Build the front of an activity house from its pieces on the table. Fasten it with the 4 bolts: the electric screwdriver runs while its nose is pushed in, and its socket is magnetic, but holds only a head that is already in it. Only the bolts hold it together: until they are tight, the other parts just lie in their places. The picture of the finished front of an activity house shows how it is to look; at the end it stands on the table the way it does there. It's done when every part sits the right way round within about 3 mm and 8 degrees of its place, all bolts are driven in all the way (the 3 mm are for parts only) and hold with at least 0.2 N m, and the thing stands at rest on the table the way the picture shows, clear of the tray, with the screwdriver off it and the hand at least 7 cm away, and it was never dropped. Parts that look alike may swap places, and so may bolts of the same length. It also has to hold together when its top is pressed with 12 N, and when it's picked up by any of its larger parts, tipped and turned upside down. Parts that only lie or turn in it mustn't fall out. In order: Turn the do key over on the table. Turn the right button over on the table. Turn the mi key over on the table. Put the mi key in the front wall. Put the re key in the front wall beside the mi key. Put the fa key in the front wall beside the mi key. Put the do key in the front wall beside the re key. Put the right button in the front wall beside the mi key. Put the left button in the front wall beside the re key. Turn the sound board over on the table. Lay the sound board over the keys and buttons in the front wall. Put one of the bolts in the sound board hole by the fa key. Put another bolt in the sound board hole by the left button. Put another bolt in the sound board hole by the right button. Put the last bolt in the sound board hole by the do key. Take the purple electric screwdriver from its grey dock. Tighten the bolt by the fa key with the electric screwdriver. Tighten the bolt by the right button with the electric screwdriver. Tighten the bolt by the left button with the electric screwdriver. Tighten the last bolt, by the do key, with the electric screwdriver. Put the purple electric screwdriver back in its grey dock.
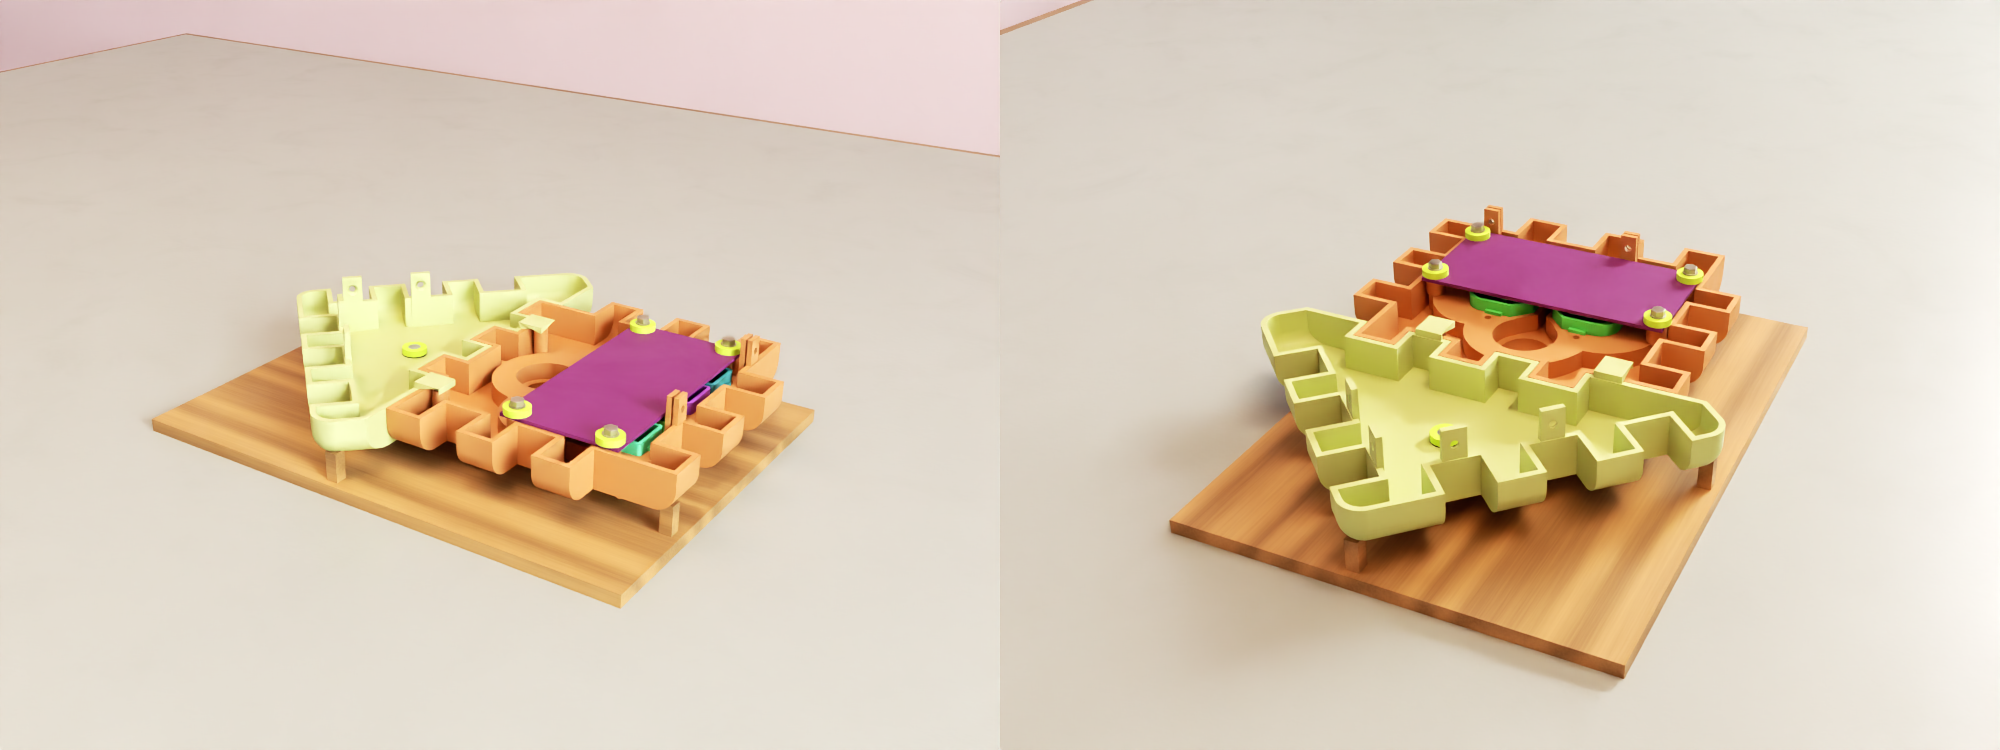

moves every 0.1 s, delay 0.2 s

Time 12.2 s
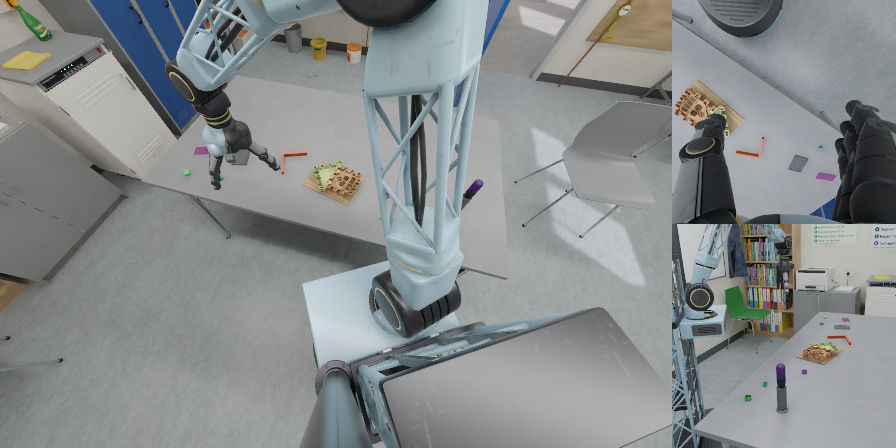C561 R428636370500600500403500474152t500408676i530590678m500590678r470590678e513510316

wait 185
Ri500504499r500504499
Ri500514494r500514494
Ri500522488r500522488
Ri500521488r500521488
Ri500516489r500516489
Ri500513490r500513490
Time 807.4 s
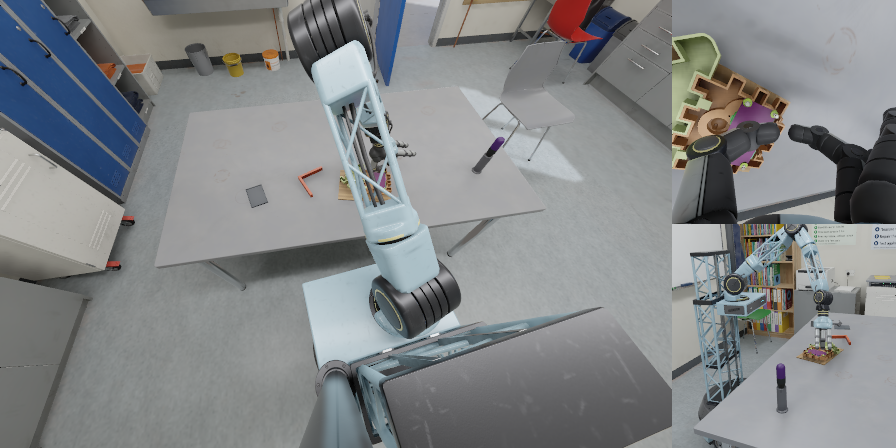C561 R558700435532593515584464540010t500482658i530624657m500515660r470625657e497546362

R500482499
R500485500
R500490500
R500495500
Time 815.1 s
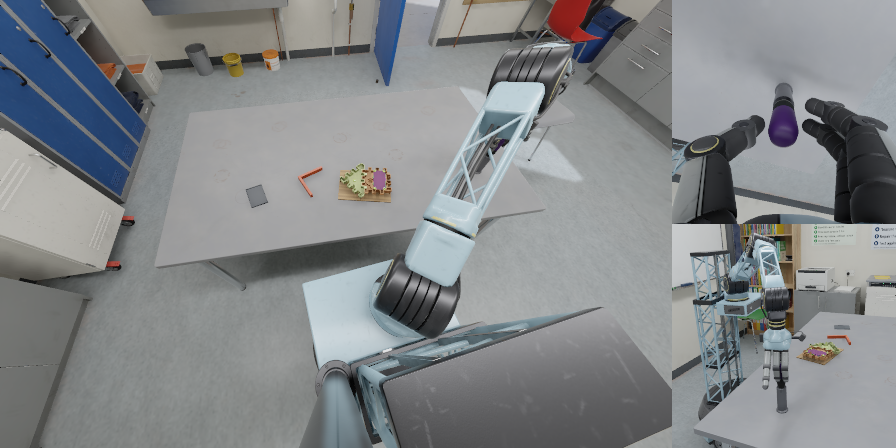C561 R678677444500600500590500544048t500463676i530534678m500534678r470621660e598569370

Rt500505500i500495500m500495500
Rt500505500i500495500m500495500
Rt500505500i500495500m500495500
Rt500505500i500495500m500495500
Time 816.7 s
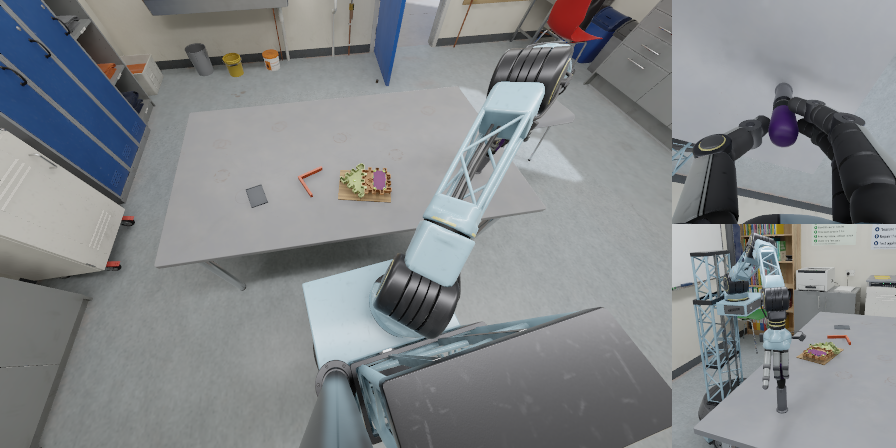C561 R678677444500600500590500544033t500470676i530513679m500527678r470621661e598569370

Rt500527489i500481491m500481494r500495504
Rr500492506
Ri500481491m500480493r500492506
Rt500523491r500492506
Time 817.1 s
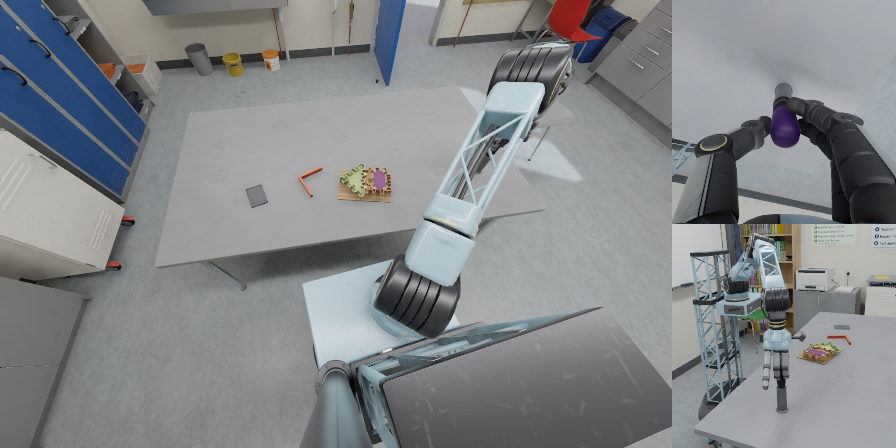C561 R678677444500600500590500544027t500475675i530511678m500525677r470617664e598569370

Rr500492505
Rr500492505
hold
Rr500494504
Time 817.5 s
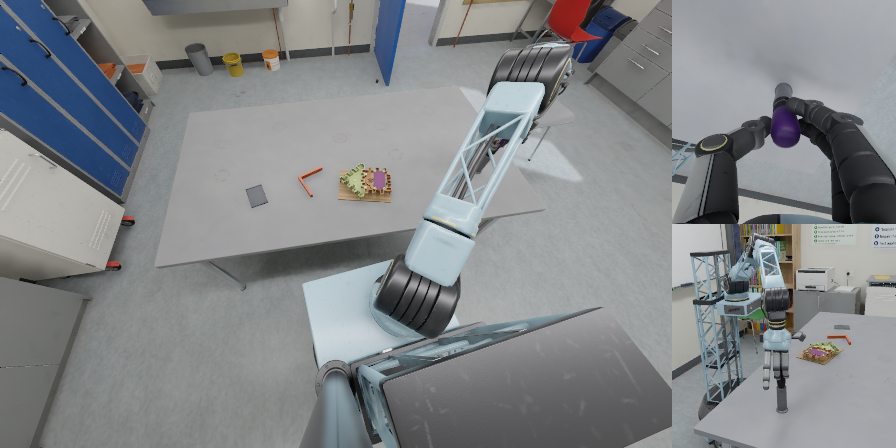C561 R678677444500600500590500544027t500475675i530511677m500525677r470607670e598569370

Rr500494503
hold
Rr500498501
Rr500497501
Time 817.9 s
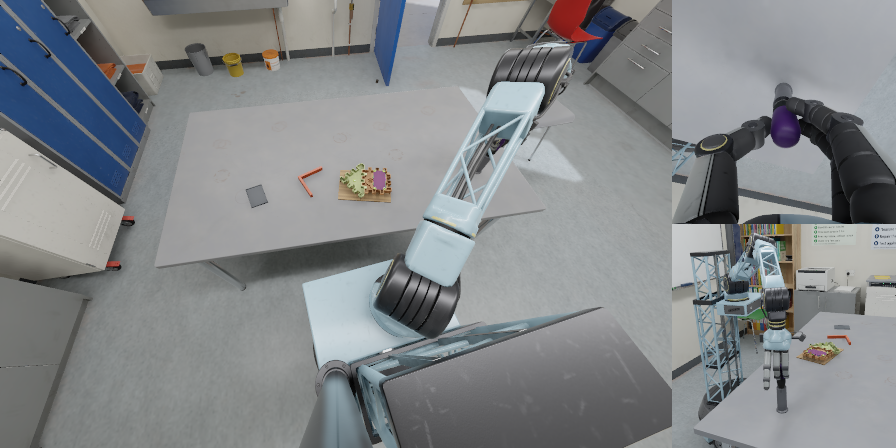C561 R678677444500600500590500544027t500475675i530511677m500525677r470600674e598569370

R500497499r500496501
R500493500r500497501
R499486500r500497501
R499478500
R499471500
R500465500
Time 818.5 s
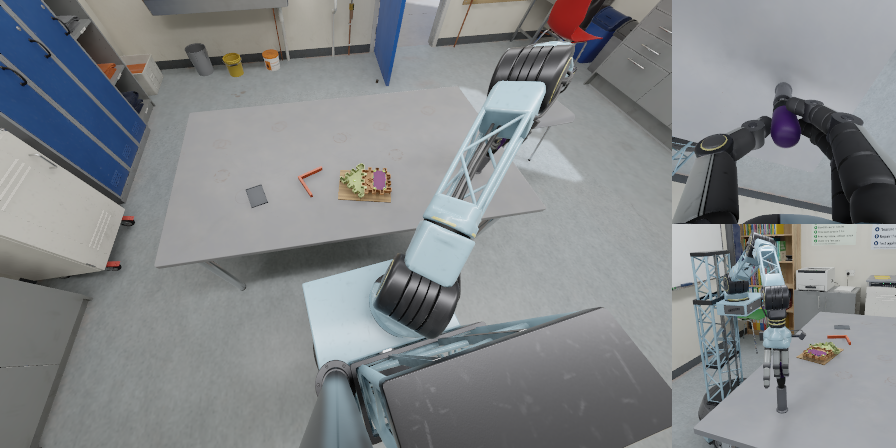C561 R678674444500600500590500544027t500475675i530511677m500525677r470596676e597567369

R499461500
R497459499
R491463498500499501500
R484471495500497501500
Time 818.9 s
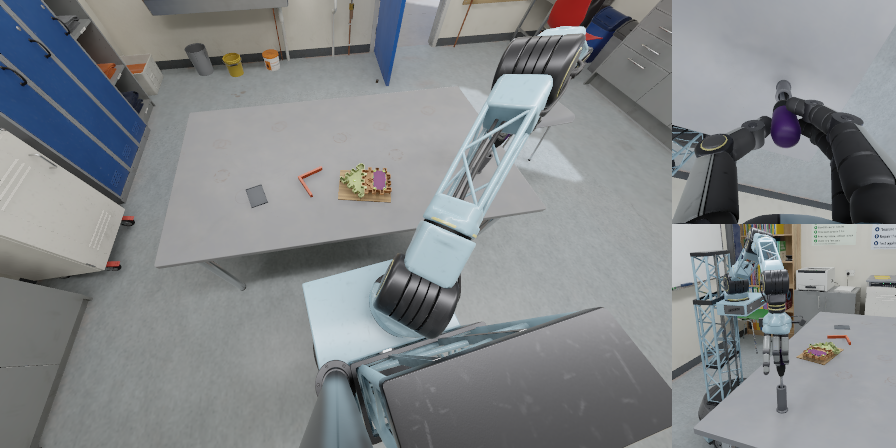C561 R678659444500600500590500544027t500475675i530511677m500525677r470595676e595561366

R471483492500494500500
R458493489500492500500
R449500486499491500500e464465489
R446503483499490500500i500482492
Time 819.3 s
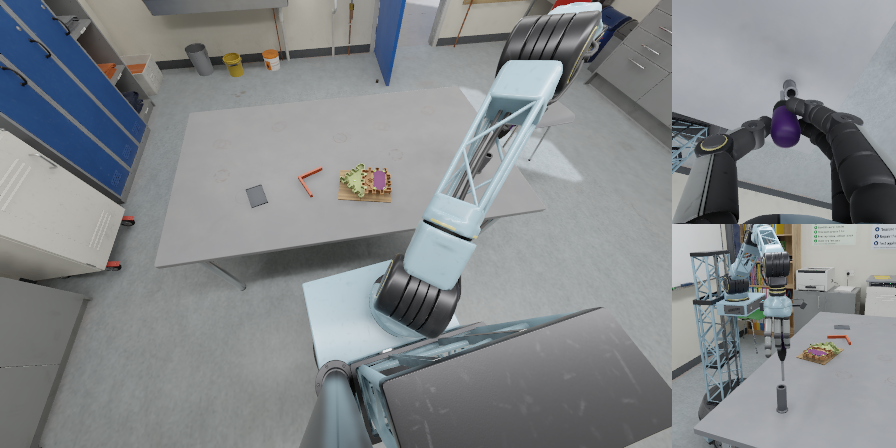C561 R668649441500600501587500549027t500475675i530511677m500525677r470595676e586549361

R446505483500490501500
R448506483500490501500m500479492
R449507484499490501500
R447507486499490500500
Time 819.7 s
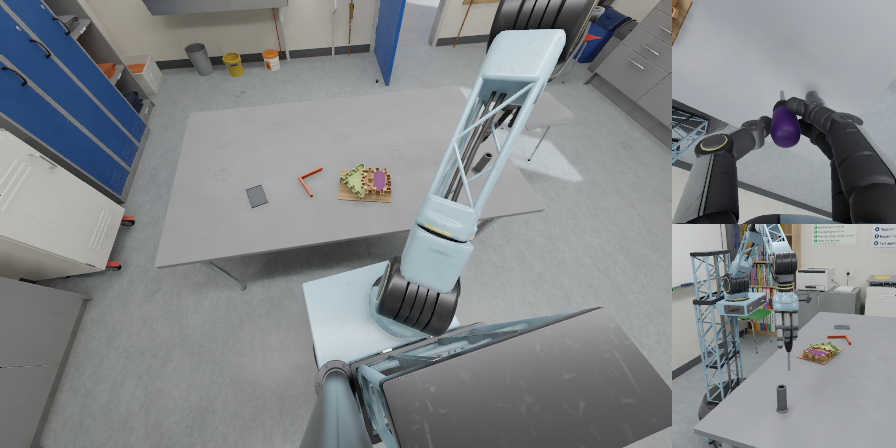C561 R646651434500600501579500562027t500475675i530511677m500525677r470595676e572535355

R446506485500490500500
R446505483500490501500
R447507484499490501500
R447509486499490501500
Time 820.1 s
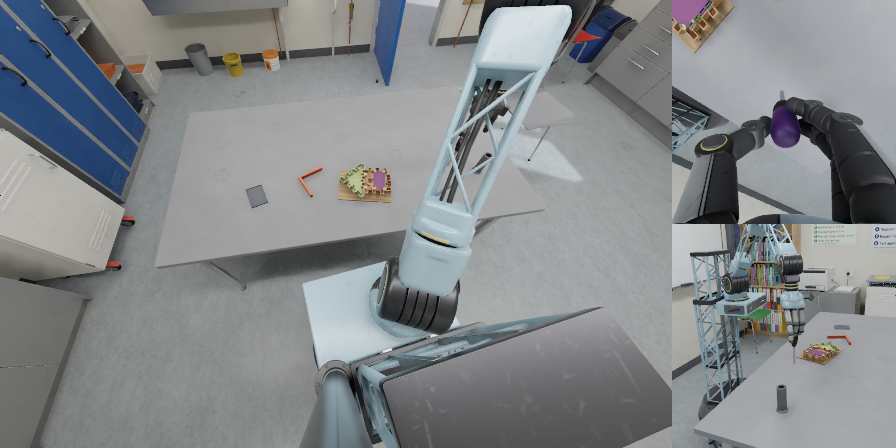C561 R622655428500600501568499573027t500475675i530511677m500525677r470595676e561525347

R447509486500490500500
R448507484500490500500
R447506484499490501500
R447506484499490501500
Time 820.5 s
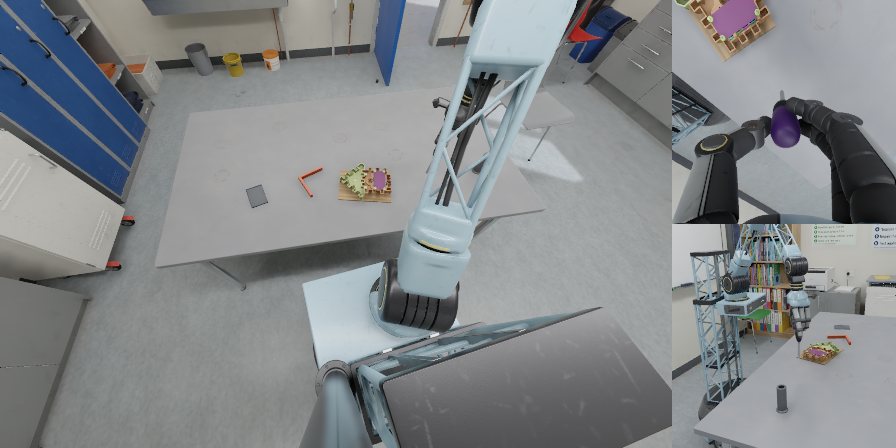C561 R599659421500600501556499583027t500475675i530511677m500525677r470595676e552519340

R447506484500490501500
R446505483500490500500
R451504485500491500500
R459504488500492501500
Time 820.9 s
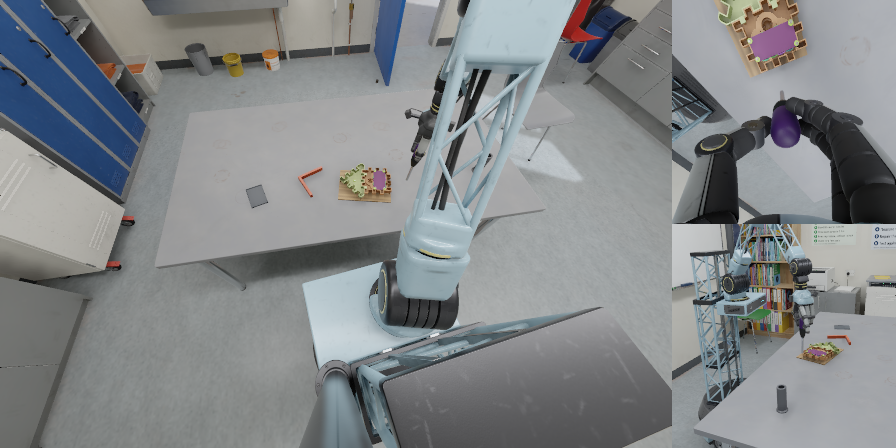C561 R576662414499600501543500590027t500475675i530511677m500525677r470595676e544514333

R472502491499494501500
R484501494
R492500497500499501500
hold
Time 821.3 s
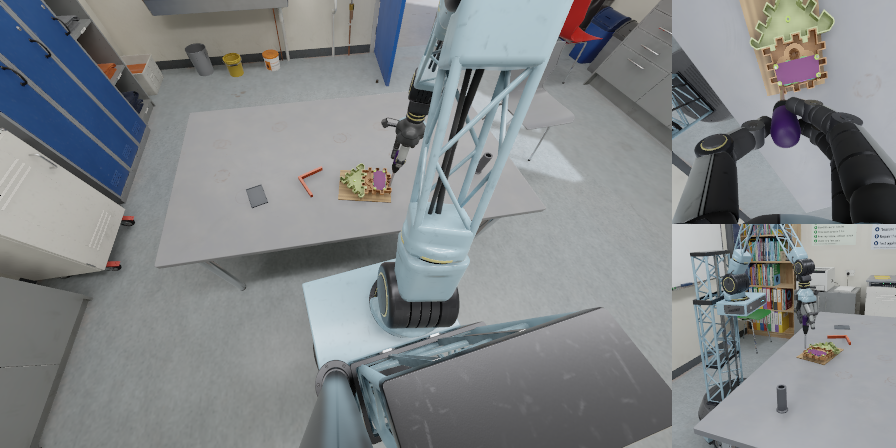C561 R560664410500600500533500594027t500475675i530511677m500525677r470595676e540513330

hold
hold
hold
hold
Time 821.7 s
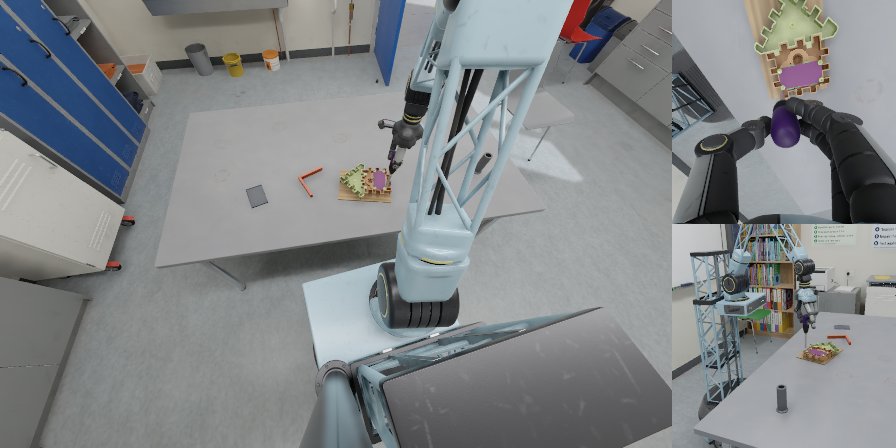C561 R559664409499600500533500594027t500475675i530511677m500525677r470595676e540512329

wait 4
Rt500522492
hold
hold
Ri500483492m500479492
hold
hold
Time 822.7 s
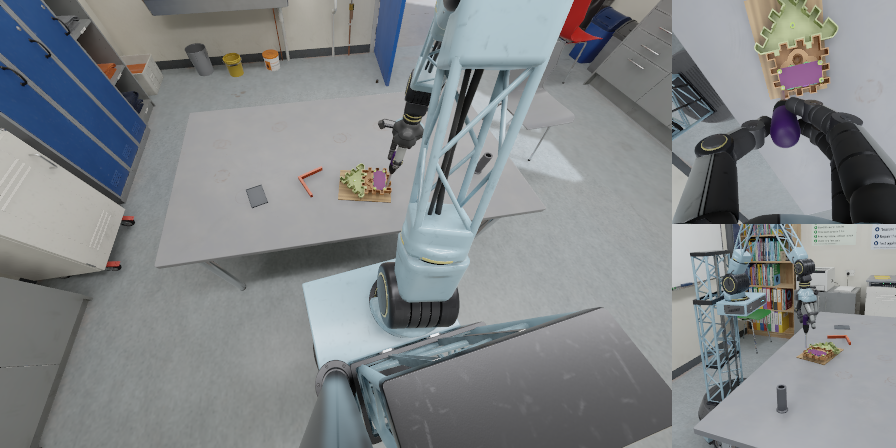C561 R559664409499600500533500594027t500475675i530510677m500525677r470595676e540512329

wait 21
Rm500478491
hold
hold
hold
Rm500479492
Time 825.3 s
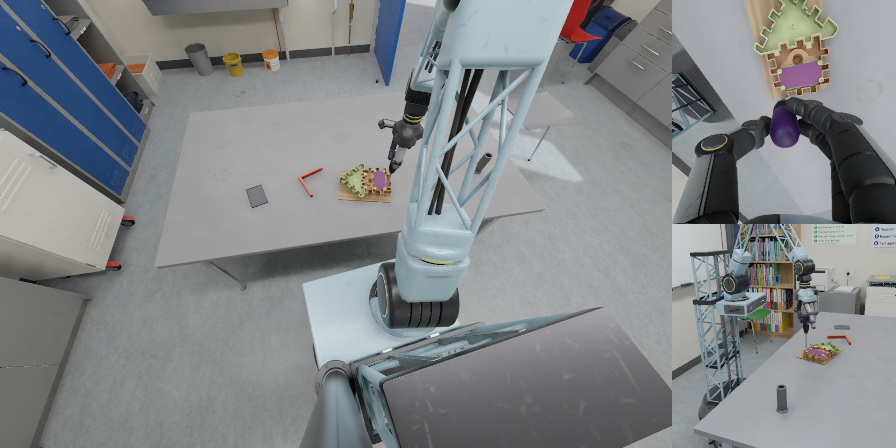C561 R559664409499600500533500594027t500474675i530510677m500524677r470595676e540512329

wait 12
R499500500
R498501499
R497503499
R496504500
R496504501
R496504500
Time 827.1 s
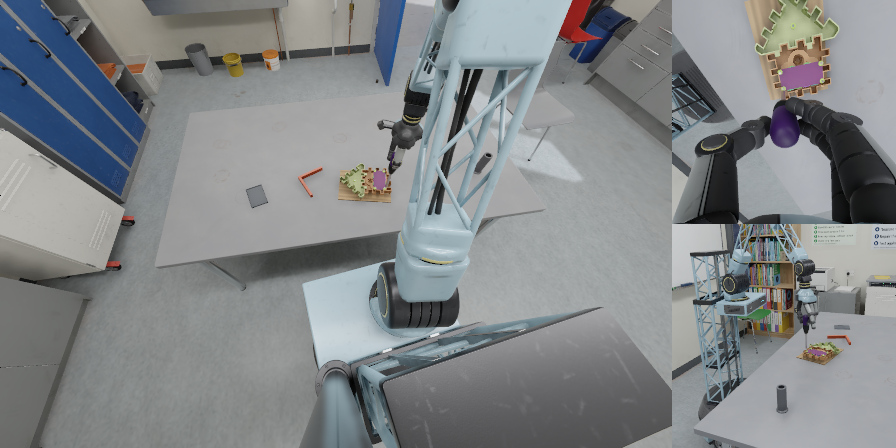C561 R558665409499600500533500594027t500474675i530510677m500524677r470595676e540513330

R498503500
hold
R500499500
hold
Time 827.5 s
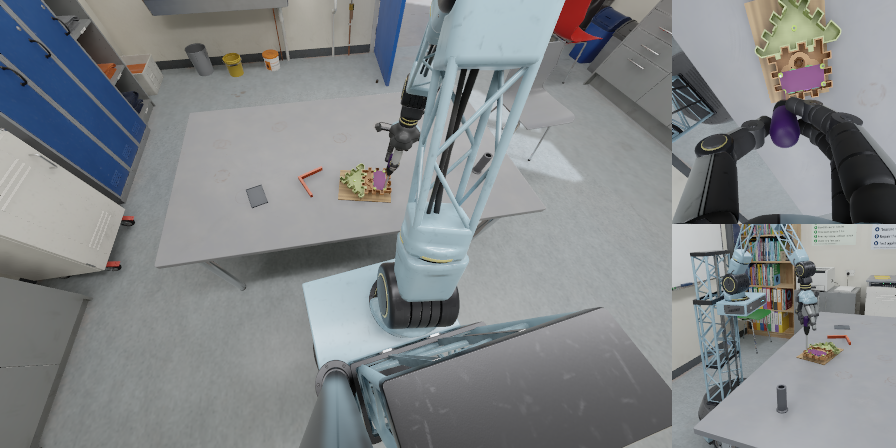C561 R557667409499600500533500594027t500474675i530510677m500524677r470595676e540513331

hold
hold
hold
hold
hold
Rm500478491
hold
Ri500484493
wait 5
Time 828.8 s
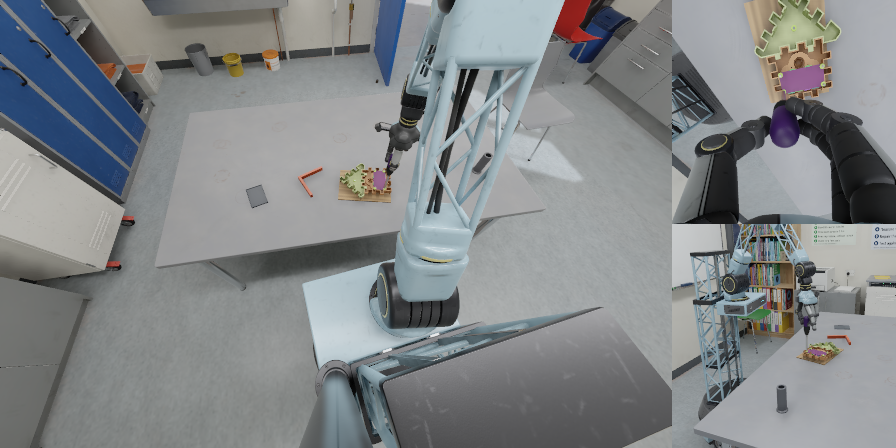C561 R557667409499600500533500594027t500474675i530510677m500524677r470595676e539513331

R500500499
R501501499
hold
R500500500
R500501500
Rt500523491
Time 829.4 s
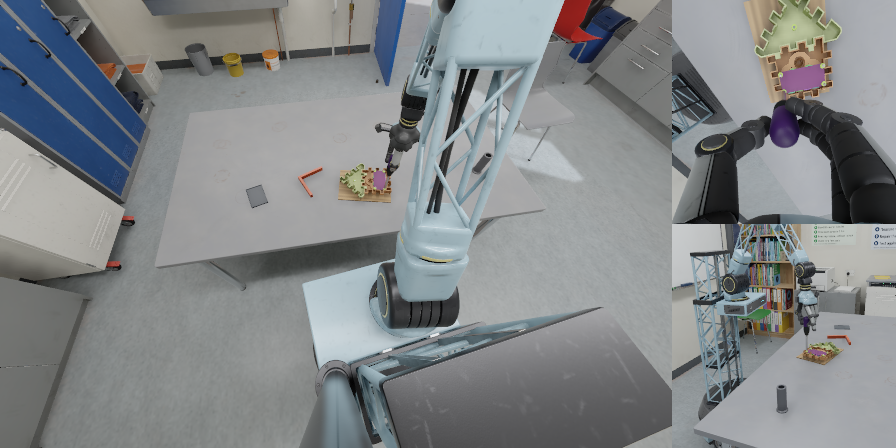C561 R557667409499600500533500594027t500474675i530510677m500524677r470595676e540514332

R500498500
hold
hold
hold
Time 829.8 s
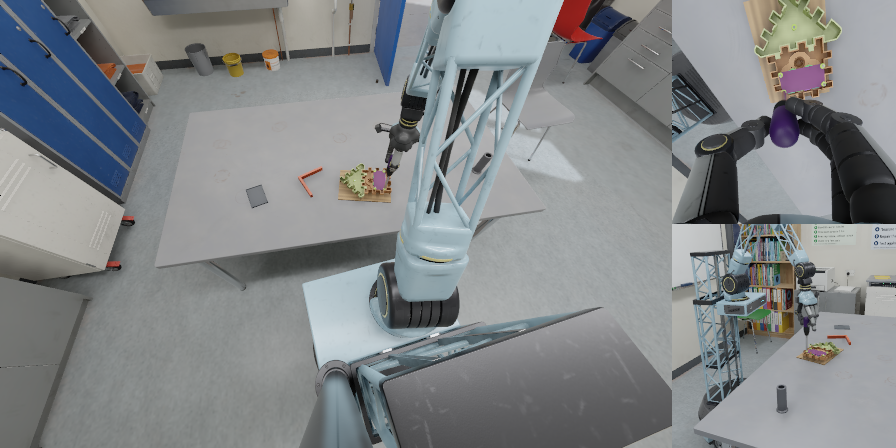C561 R557667409499600500533500594027t500474675i530510677m500524677r470595676e540514332

hold
hold
hold
hold
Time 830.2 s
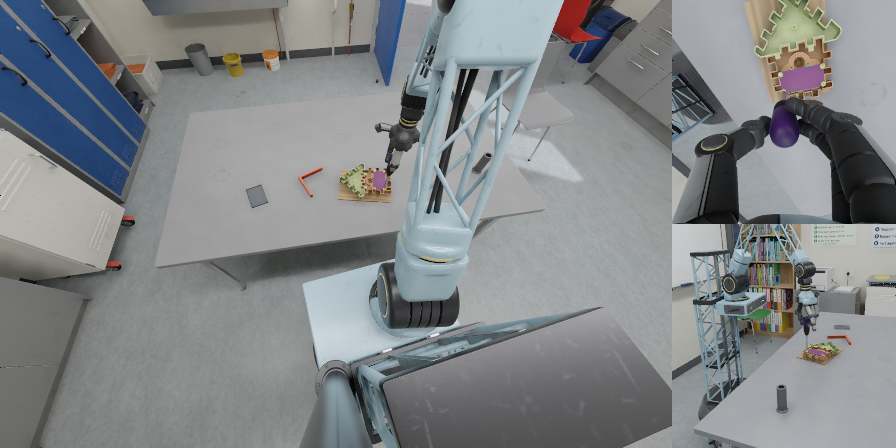C561 R557667409499600500533500594027t500474675i530510677m500524677r470595676e540514332

hold
hold
hold
hold
